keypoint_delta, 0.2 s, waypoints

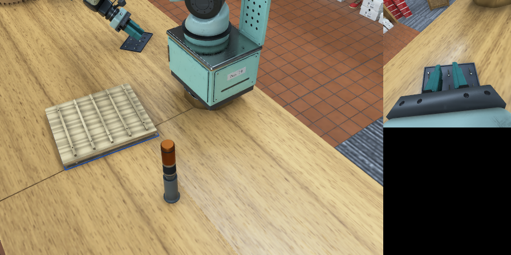R -231 870 1379, 77 61 -17, -22 0 -98, 27. Camera 912, 0 73 69, 100 1 0

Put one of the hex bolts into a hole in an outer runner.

R500500500496500483504500517
